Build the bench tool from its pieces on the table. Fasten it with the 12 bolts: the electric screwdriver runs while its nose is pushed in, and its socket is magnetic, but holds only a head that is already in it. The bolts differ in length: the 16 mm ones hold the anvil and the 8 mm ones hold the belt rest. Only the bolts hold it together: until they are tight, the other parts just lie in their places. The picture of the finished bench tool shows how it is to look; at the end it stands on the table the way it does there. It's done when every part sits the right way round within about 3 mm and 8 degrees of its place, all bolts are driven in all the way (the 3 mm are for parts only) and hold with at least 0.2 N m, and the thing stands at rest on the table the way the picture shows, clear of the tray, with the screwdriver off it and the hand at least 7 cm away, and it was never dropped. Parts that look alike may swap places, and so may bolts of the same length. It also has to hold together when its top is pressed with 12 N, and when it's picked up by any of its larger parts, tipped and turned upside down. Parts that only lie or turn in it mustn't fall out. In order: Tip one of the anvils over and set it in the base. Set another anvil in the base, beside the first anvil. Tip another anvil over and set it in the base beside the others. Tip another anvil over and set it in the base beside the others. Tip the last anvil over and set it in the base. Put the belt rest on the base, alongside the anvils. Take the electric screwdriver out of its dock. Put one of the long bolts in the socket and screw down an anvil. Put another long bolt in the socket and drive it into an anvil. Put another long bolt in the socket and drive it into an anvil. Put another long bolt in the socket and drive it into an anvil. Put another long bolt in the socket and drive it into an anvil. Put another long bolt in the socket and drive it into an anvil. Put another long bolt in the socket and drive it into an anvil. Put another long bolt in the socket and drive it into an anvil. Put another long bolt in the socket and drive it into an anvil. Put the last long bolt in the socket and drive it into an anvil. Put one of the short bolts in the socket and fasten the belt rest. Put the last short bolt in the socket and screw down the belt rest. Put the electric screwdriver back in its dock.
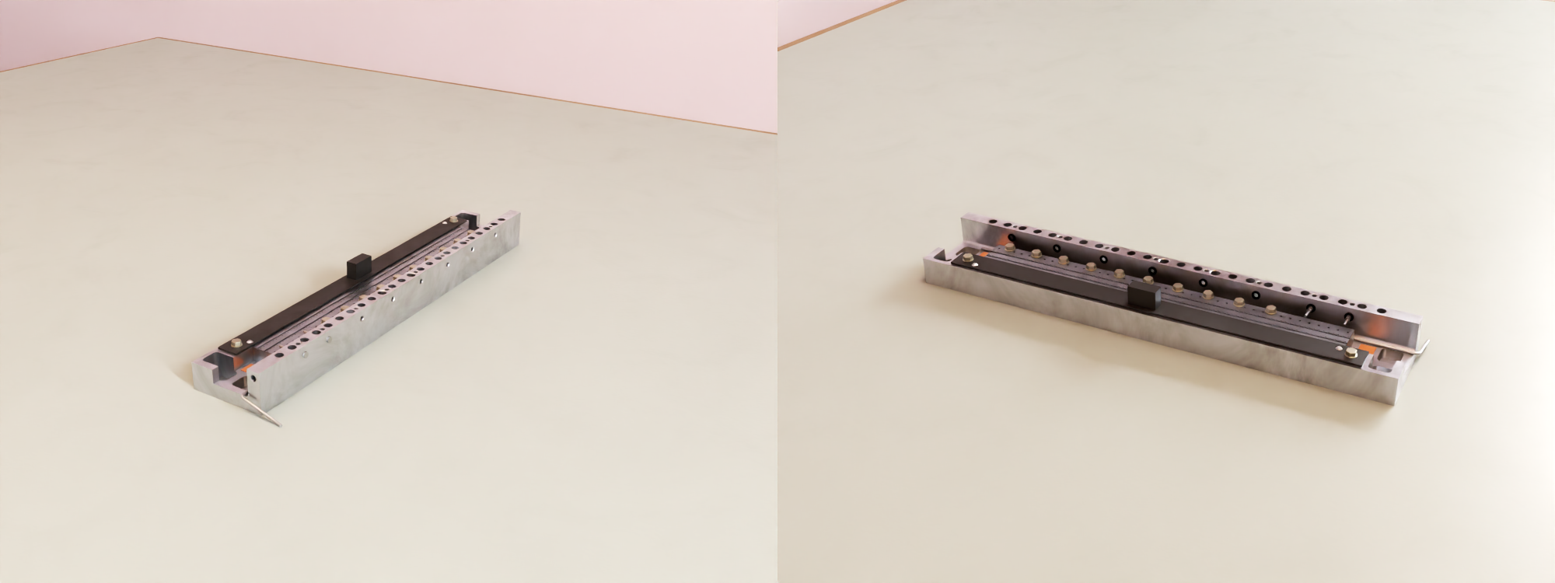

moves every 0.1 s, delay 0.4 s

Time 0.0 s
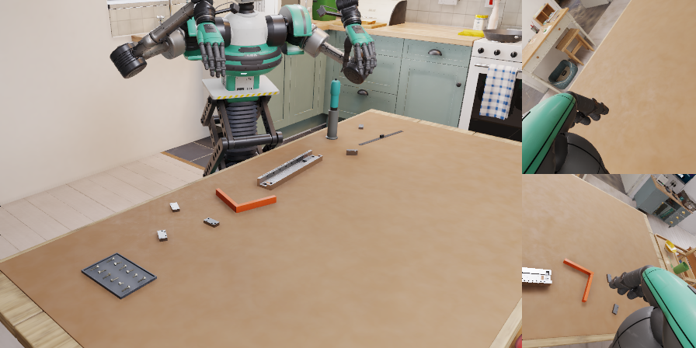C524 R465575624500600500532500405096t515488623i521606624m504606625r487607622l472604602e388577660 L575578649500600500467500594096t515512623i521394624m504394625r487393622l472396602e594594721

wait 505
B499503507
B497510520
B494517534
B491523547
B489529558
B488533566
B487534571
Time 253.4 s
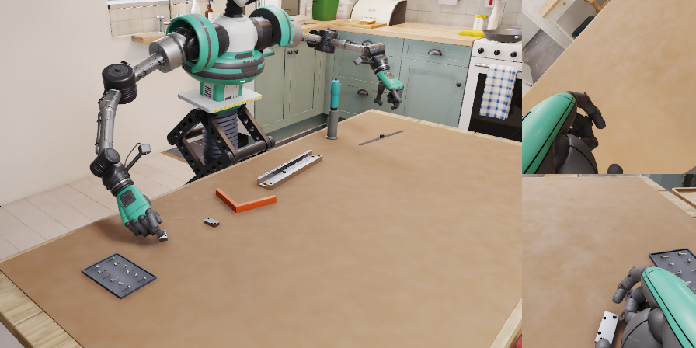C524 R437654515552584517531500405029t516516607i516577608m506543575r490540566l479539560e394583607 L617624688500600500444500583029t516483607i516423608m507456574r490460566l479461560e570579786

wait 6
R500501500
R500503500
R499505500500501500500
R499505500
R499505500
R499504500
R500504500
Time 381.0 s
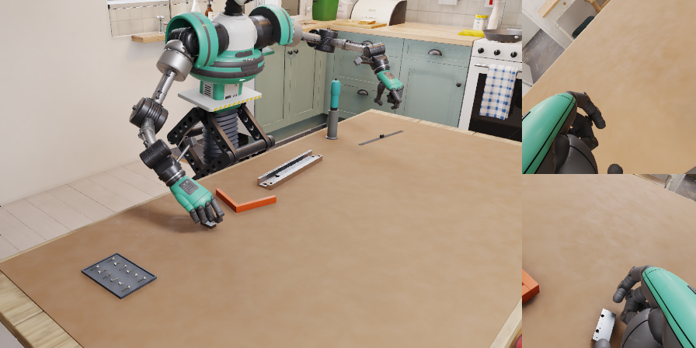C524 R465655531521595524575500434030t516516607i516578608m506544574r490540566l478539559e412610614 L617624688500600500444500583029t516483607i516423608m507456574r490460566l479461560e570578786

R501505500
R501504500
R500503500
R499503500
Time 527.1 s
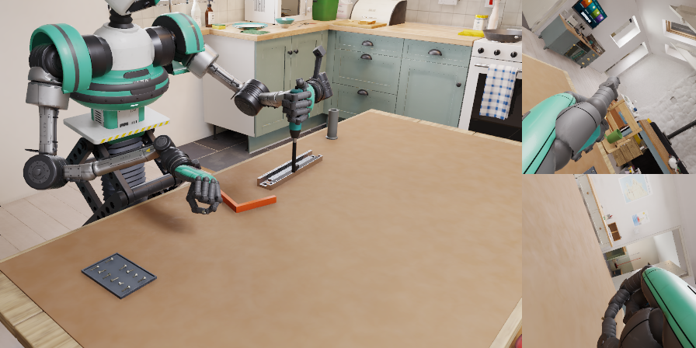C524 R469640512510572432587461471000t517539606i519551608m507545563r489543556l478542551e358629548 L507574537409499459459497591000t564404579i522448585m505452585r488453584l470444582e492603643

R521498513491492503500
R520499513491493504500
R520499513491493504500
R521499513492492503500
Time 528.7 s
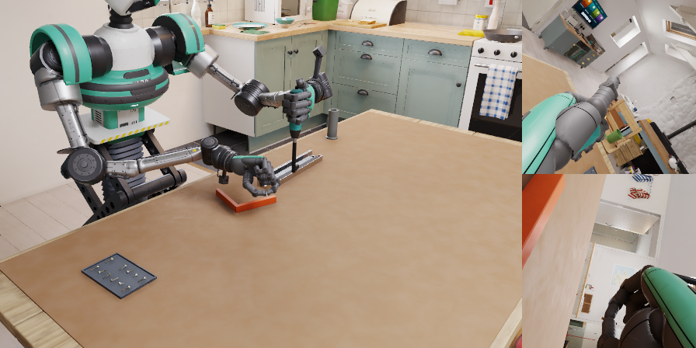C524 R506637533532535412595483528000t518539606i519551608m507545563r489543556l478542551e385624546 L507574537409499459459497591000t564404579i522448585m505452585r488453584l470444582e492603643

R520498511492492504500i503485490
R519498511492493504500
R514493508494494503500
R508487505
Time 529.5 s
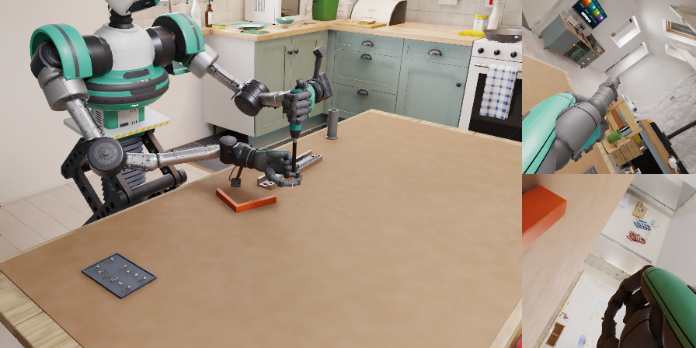C524 R522632541547519414588500548000t518539606i519551608m507545563r489543556l478542551e397617547 L507574537409499459459497591000t564404579i522448585m505452585r488453584l470444582e492603643

hold
hold
hold
hold
hold
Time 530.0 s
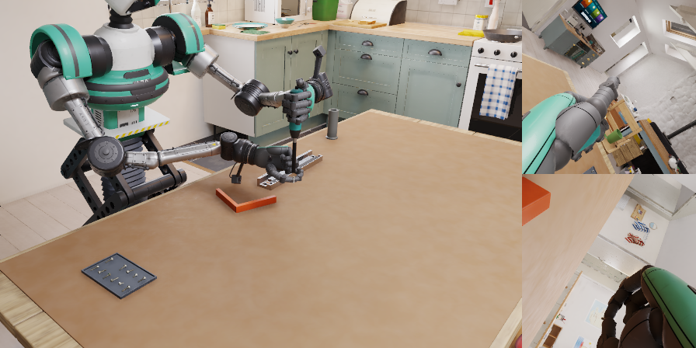C524 R522631541547519414588500548000t518539606i519551608m507545563r489543556l478542551e397617546 L507574537409499459459497591000t564404579i522448585m505452585r488453584l470444582e492603643

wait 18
Ri503486490
hold
hold
hold
hold
hold
hold
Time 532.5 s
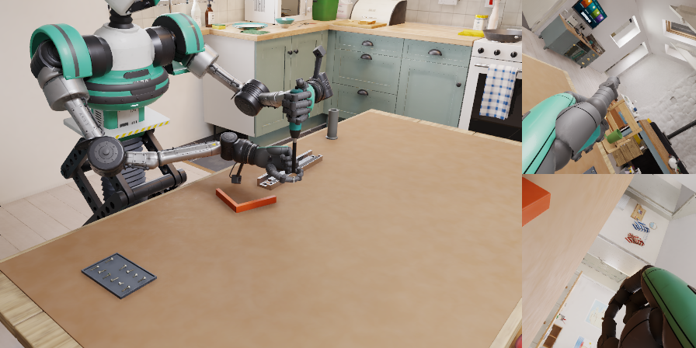C524 R522631541547519414588500548000t518539606i519551608m507545563r489543556l478542551e397617546 L507574537409499459459497591000t564404579i522448585m505452585r488453584l470444582e492603643

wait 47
Rt502517487
hold
hold
hold
hold
hold
hold
hold
hold
hold
hold
hold
hold
hold
hold
hold
hold
hold
R500497500
R499494501
R499494501
hold
hold
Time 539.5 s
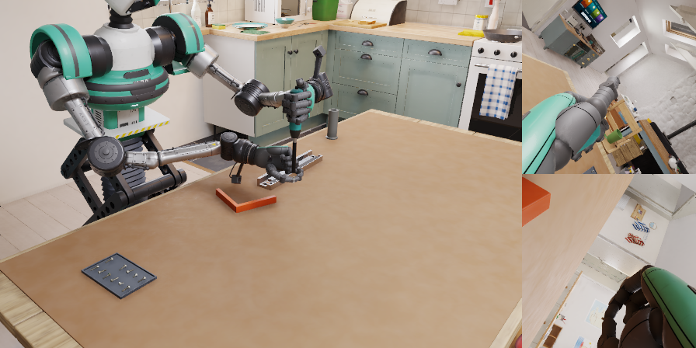C524 R522631541547519414588500548000t517539606i519551608m507545563r489543556l478542551e398617546 L507574537409499459459497591000t564404579i522448585m505452585r488453584l470444582e492603643

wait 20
Ri503486491
hold
hold
hold
hold
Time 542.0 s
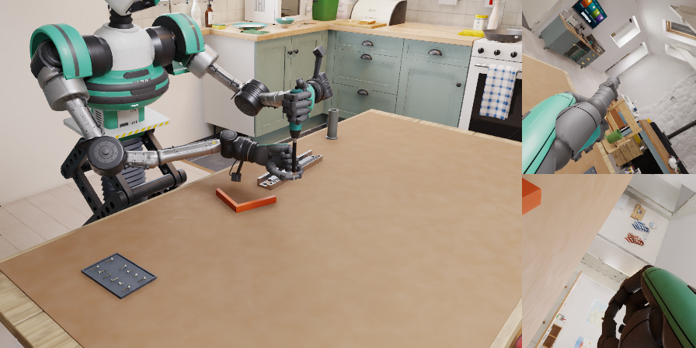C524 R522630541547519414588500548000t517539606i519551608m507545563r489543556l478542551e398617546 L507574537409499459459497591000t564404579i522448585m505452585r488453584l470444582e492603643

hold
hold
hold
hold
hold
hold
hold
hold
hold
hold
hold
hold
Rt503518487
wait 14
R499499500500499500500 L499499501500502500500
R499500500500497500500 L499499503500506500500
R499500500500495500500 L499498504500510499500
R498501500500493500500 L499499504500514499500
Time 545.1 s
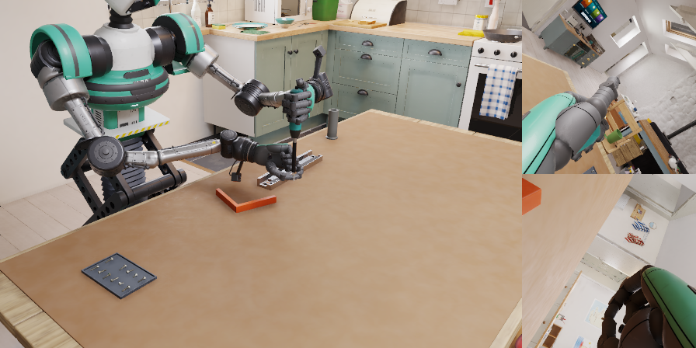C524 R522630541547519414588500548000t518539606i519551608m507545563r489543556l478542551e398617546 L507574537409499459459497591000t564404579i522448585m505452585r488453584l470444582e492603643

R498501500500493500500 L498499505500517499500
R499501500500494500500 L498499506500517499500
L499498506500515499500
R499500500500499500500 L499498505500511499500
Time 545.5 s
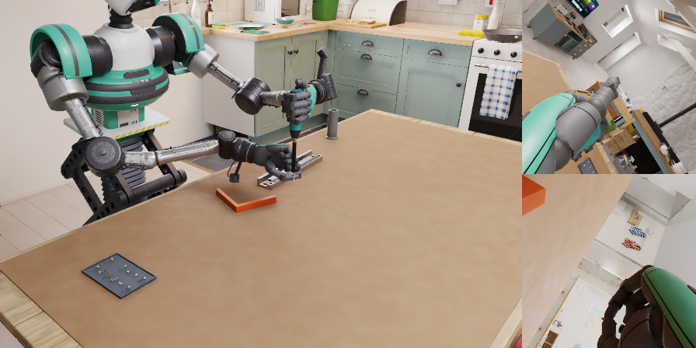C524 R522630541553519417584500554000t518539606i519551608m507545563r489543556l478542551e395617543 L506574539404499472472497596000t564404579i522448585m505452585r488453584l470444582e493599638

L499498504500507499500
hold
hold
hold
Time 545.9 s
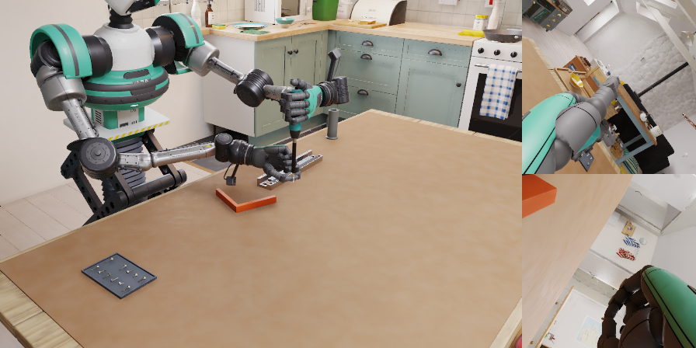C524 R522630541557519420581500558000t518539606i519551608m507545563r489543556l478542551e394616541 L506574542400499494494497600000t564404579i522448585m505452585r488453584l470444582e494590628

hold
hold
hold
hold
R500499501
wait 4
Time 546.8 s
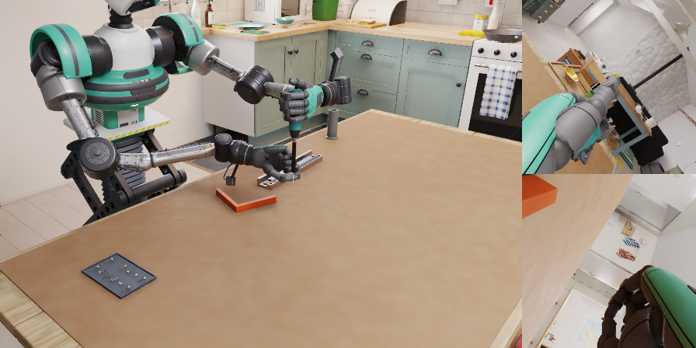C524 R522630541557519420581500558000t518539606i519551608m507545563r489543556l478542551e394616541 L506574543400499496496497600000t564404579i522448585m505452585r488453584l470444582e494588627

Rt503518486
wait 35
R499498500
R499497500500499500500
R499495500
R499495500500499500500
R499495500500499500500
R498496501
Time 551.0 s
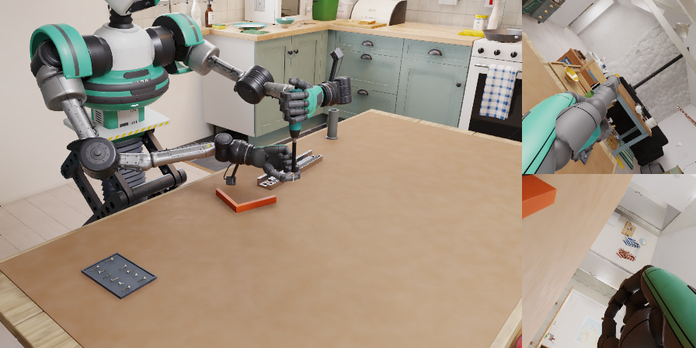C524 R522630542557519420581501559000t518539606i519551608m507545563r489543556l478542551e394616541 L506574543400499496496497600000t564404579i522448585m505452585r488453584l470444582e494588627

R499497500
R500498499
R501498499
R502498501e503496498
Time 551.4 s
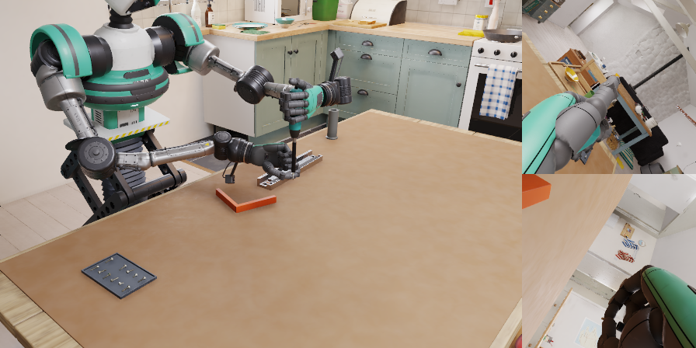C524 R521628542559519421580501560000t518539606i519551608m507545563r489543556l478542551e393616539 L506574543400499496496497600000t564404579i522448585m505452585r488453584l470444582e494588627

R501499502
R499500502
R499499500
R499499500
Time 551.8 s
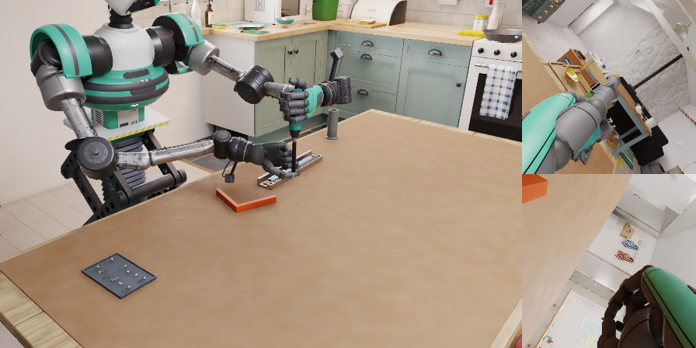C524 R522628541559519421580501560000t518539606i519551608m507545563r489543556l478542551e394615539 L506574543400499496496497600000t565404579i522449585m505452585r488453584l470444582e494588627

Lr500501498
hold
hold
hold
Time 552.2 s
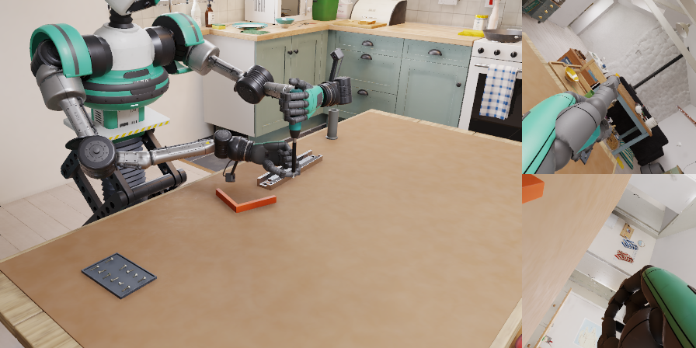C524 R522627541559519421580501560000t518539606i519551608m507545563r489543556l478542551e394614539 L506574543400499496496497600000t565404579i522449585m505452585r488453584l470444582e494588627

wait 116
Ri503487492
hold
Rt502518485
R500500501t502516488i502488493
R499501501t501507495i501495497
Rt500499500i499500500
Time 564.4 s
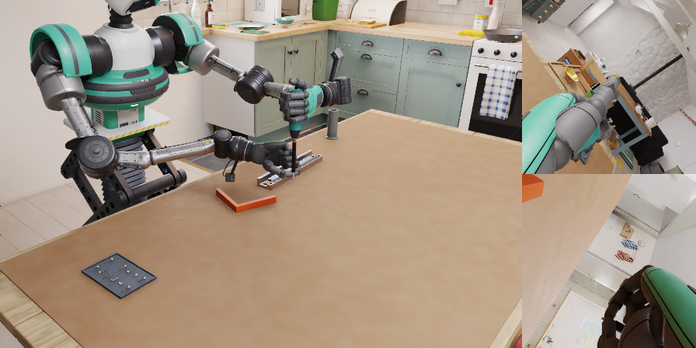C524 R522627542559519421580501560000t517539606i519551608m507545563r489543556l478542551e394615539 L506574543400499496496497600000t565404579i522449585m505452585r488454584l470444582e494588627

Ri499501500
Rt501498500i500502500
Rt500497500i499503500
Rt500495500i499506500m500500502r500499501l500499501
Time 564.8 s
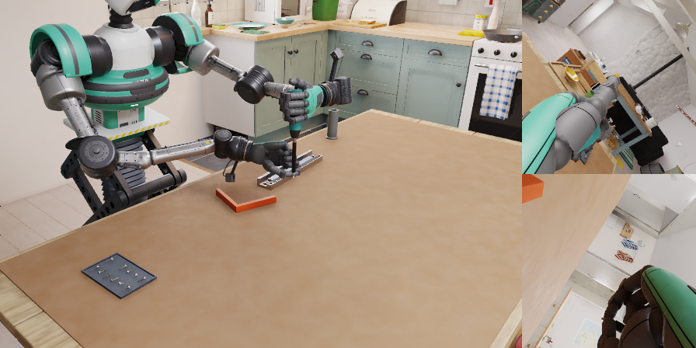C524 R522628542559519421580501560000t517539606i519552609m507545563r489543556l478542551e394615539 L506574543400499496496497600000t565404579i522449585m505452585r488454584l470444582e494588627

Rt500497500m500500504r500499504l500500503
Rt500499500m500500506l501499503
Ri500501499m499500506r500499507l501497504
Rt500501500m499501504l501498503
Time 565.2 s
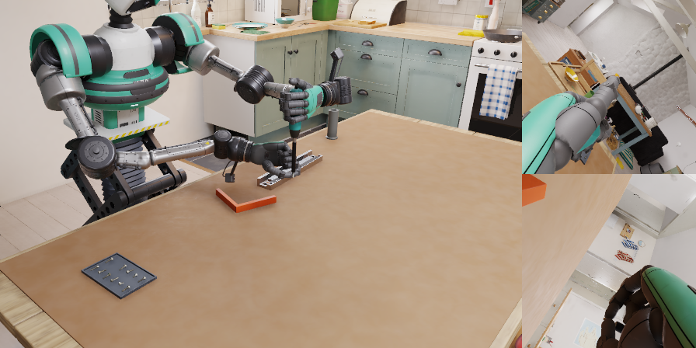C524 R522628542559519421580501560000t518537606i519554609m507545563r490543556l478541551e394615539 L506574543400499496496497600000t565404579i522449585m505452585r488454584l470444582e494588627

Rm500500502r500499504l501499503
Rm500500502
R498499503r500500501l500500502
R495500506m500500502
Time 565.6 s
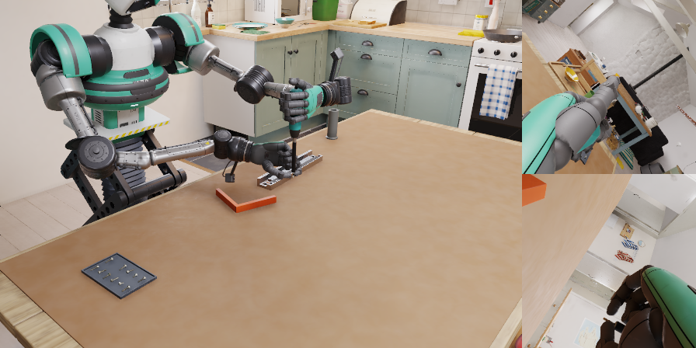C524 R522628542559519421580501560002t518535606i518559608m506545570r490541564l478539556e394615539 L506574543400499496496497600000t565404579i522449585m505452585r488454584l470444582e494588627

R492501510
R490501513 L500499501
R487501506502502499500m500499501 L501500509500499499500
R484502495506504499500 L503502519500497499500
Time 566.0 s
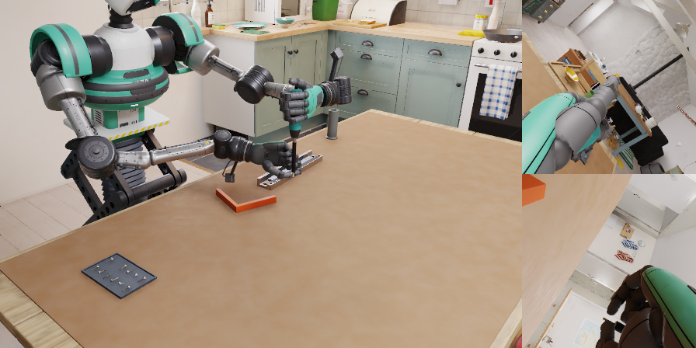C524 R521628543559519421580501560001t518535606i518559608m506544572r490540565l479539558e393615539 L506574543400499496496497600000t565404579i522449585m505452585r488454584l470444582e494588627

R479502487510506498500 L506505533500494500500
R474502483513508498500 L507506543499493500500
R471503481515509498500 L508508548499492500500
R470504479515510497500 L509509547500492499500
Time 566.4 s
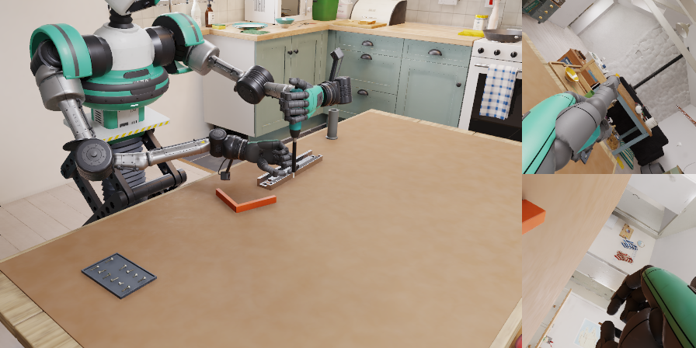C524 R516629545557521421581498558001t518535606i518559608m506544574r490540566l478539559e389618539 L506575545400499495495497600000t565404579i522449585m505452585r488454584l470444582e495592632

R469505479515511497500e474506497 L510509546500492499500
R469505479515511498500l500500501 L510508546499492500500
R470504479515510498500 L509508547499493500500
R470503480515510497500 L508509547500493500500e489505545
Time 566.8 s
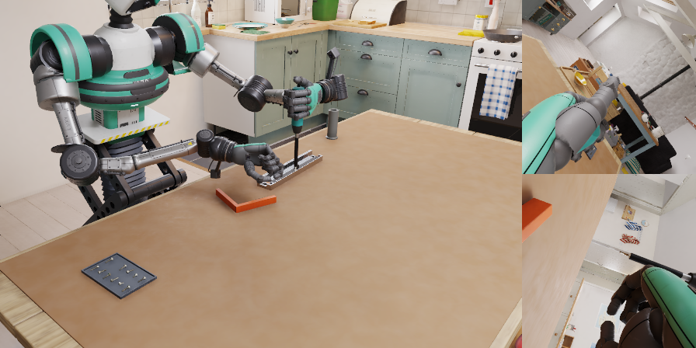C524 R503631537548538421588483545001t518535606i518559608m506543574r490540566l478539559e378622538 L510579565402499482482497598000t565404579i522449585m505452585r488454584l470444582e494603653

R470503479515510497500 L508510547500493500500
R471503478515510498500 L509510548499493500500
R471503477515510498500 L510509547499492499500r500501497
R471505478515510498500 L509509546500492499500
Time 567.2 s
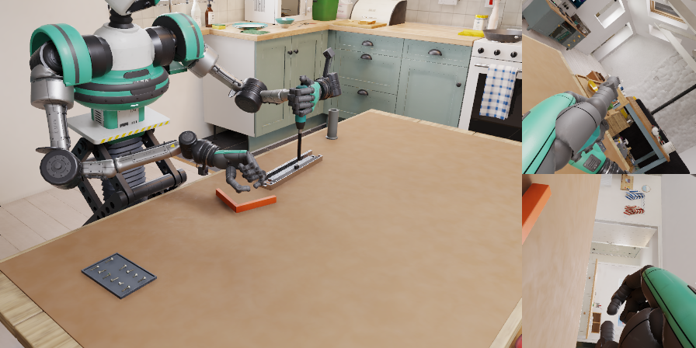C524 R489634528538554425592471526001t518535606i518559608m506543574r490540566l478539560e367623537 L514583585405499470470497595000t565404579i522449585m505452585r488454584l470444582e489608673

R470505478514510497500 L508509546500493500500i500501497
R469505477514510497500 L508509547499493500500
R468505476515510498500e474491495 L508510546499493499500
R468505476515510498500 L508512543500493499500
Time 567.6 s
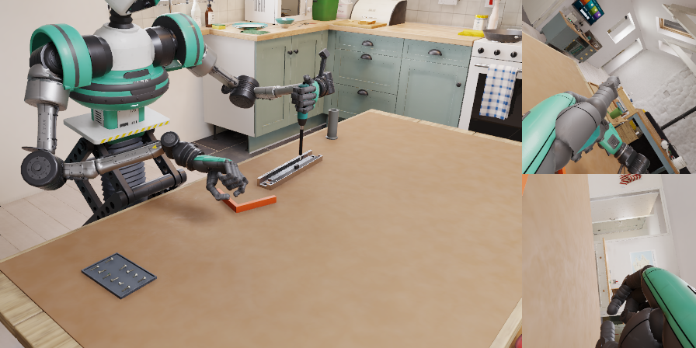C524 R476636518530570435593465505001t518535606i518559608m506543574r490540566l478539560e356623536 L518587605409499458458498591000t565404579i522449585m505452585r488454583l470444582e481608689

R469505477515510498500 L506517529500496500500
R470506477515510498500 L503521513
R471505477515510498500 L501515503
R471505477516510498500 L500505500500500499500
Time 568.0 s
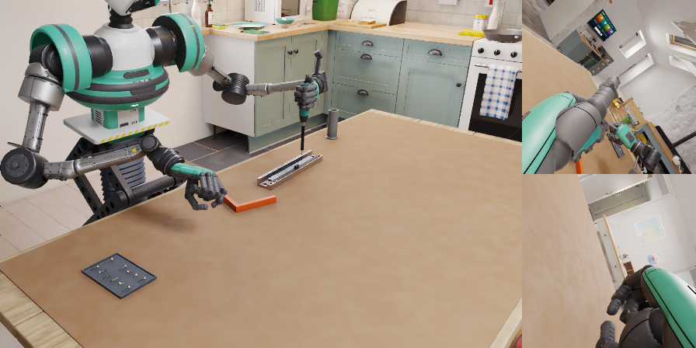C524 R464639510525580446591462486001t518535606i518559608m506543574r490540566l478539560e344620535 L521591622414498449449498586000t565404579i522449585m505452585r488454583l470444581e473609699

R470506477516510498500
R468508476515510498500
R467507476515510498500e476480495
R468505478515510498500
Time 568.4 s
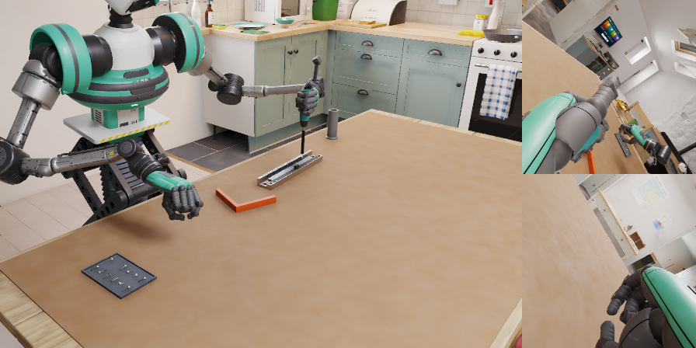C524 R451642501521590462586465464001t518535606i518559608m506543574r490540566l478539560e334615533 L523598627415498447447498585000t565404579i522449585m505452585r488455583l470444581e471610699

R469504479515509497500
R468506479515509497500 L500500500
R468508478515510498500
R470511478514509498500
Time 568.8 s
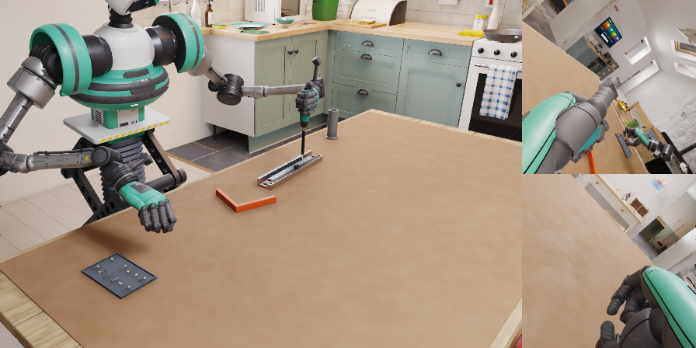C524 R436645490520597484577474442001t518535606i518559608m506543574r490540566l478539560e324607532 L522598627416498447447498585000t565404579i522449585m505452585r488455583l470444581e471610699

R479515483509506499500
R488517490
R495513496501501500500
hold
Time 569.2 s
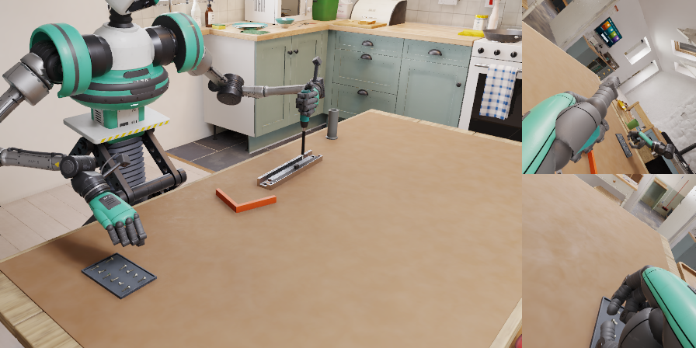C524 R424648483523597500568484429001t518535606i518559608m506543574r490540566l478539560e316600531 L523598627415498447447498585000t565404579i522449585m505452585r488455583l470444581e471610699

hold
hold
hold
hold
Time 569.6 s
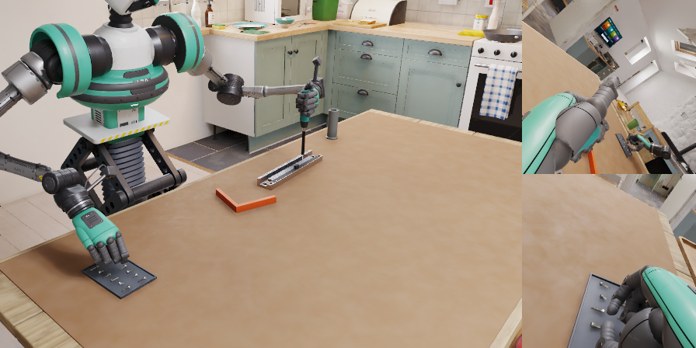C524 R419654479524597505566488425001t518535606i518559608m506543574r490540566l478539560e316600532 L523598627416498447447498585000t565404579i522449585m505452585r488455583l470444581e471610699

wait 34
L499499500
L497500500
L497501501
L498501501
L499501500
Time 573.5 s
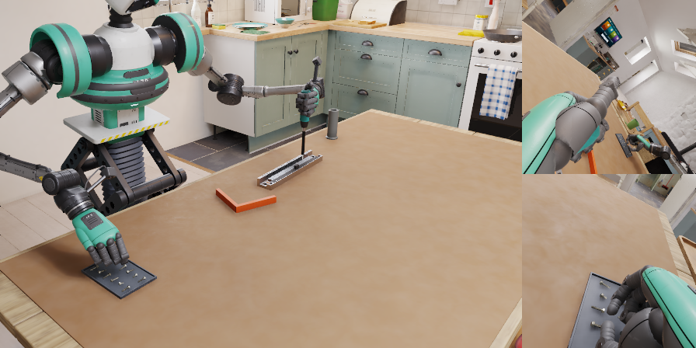C524 R419654479524597505566488425001t518535606i518559608m506543574r490540566l478539560e316600532 L523598627415498447447498585000t565404579i522449585m505452585r488455583l470444581e471610699

L500501500
L500502501
L500502501
L500503500
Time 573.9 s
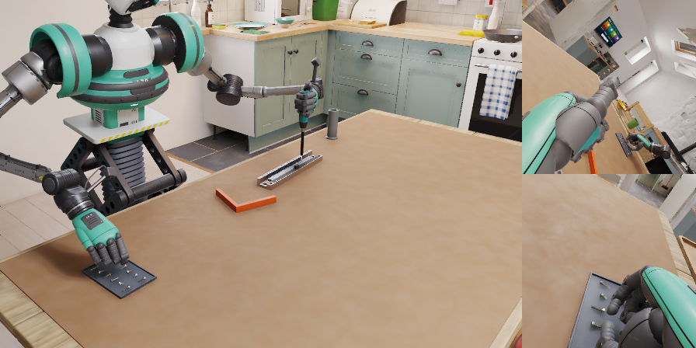C524 R419654479524597505566488425001t518535606i518559608m506543574r490540566l478539560e316600532 L522599627415498447447498585000t565404579i522449585m505452585r488455583l470444581e470611699

L500503500i500501497
L500502501
L500502501
L499502500m500500497
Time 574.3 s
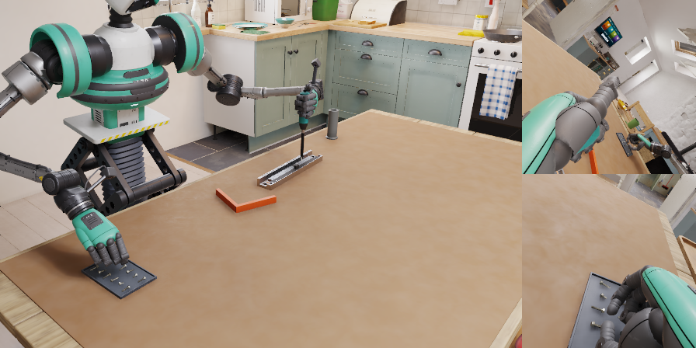C524 R419654479524597505566488425001t518535606i518559608m506543574r490540566l478539560e316600532 L522600627415498447447498585000t565404579i522449585m505452585r488455583l470444581e470611699

L499502500
L499502500
L500502500
L500499500
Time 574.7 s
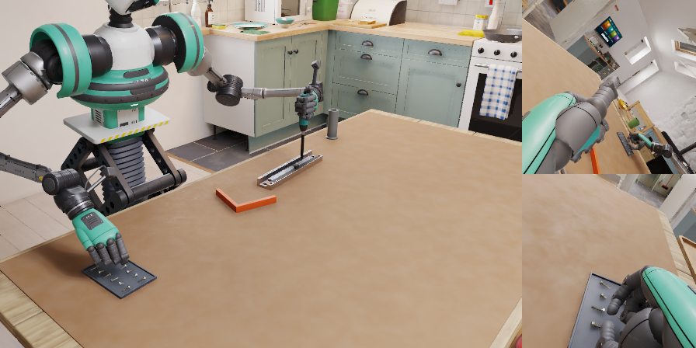C524 R419654479524597505566488425001t518535606i518559608m506543574r490540566l478539560e316600532 L522602628415498447447498585000t565404579i522449585m505452584r488455583l470444581e470611698

hold
hold
hold
hold
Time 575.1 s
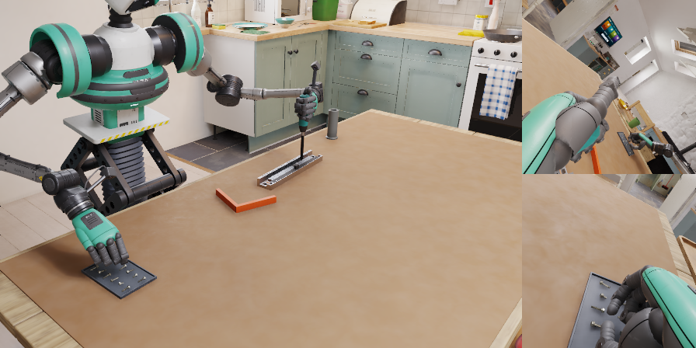C524 R419654479524597505566488425001t518535606i518559608m506543574r490540566l478539560e316600532 L522602628415498447447498585000t565404579i522450585m505452584r488455583l470444581e470611698

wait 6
L500501500
L500503500
L500505500
hold
L500504500
hold
hold
